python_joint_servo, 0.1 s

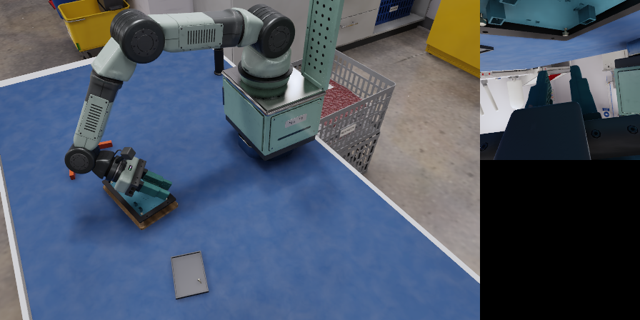R joints 0 72 4 76 28 84 18, 402 103 843, -71 48 -52, -54 -84 -3, 26. Camera 575 795 1602, -37 -62 -69, -86 51 0
arm.servo_j([-0.008, 1.261, 0.064, 1.332, 0.485, 1.461, 0.315])
arm.gripper.move(0.026)

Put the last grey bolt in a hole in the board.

arm.servo_j([-0.123, 1.227, 0.059, 1.300, 0.362, 1.443, 0.263])
